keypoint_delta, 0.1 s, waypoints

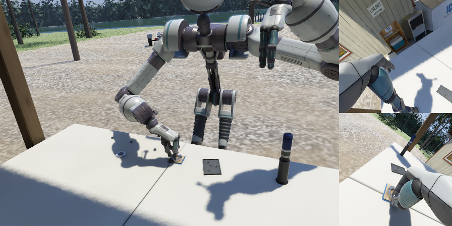R -36 644 988, 7 100 -3, 87 -8 -49, 0, tips 21 44 153, 24 69 155, 9 56 78. L 319 167 798, 0 100 0, 43 0 90, 119, tips 21 14 152, 30 -130 154, 6 -130 154. Base. Camera 675, -3 39 92, 100 8 0

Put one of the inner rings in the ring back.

R499502501501501500501501500t500500500i500500500m500500500 L500499501500501500501501500 B500500500
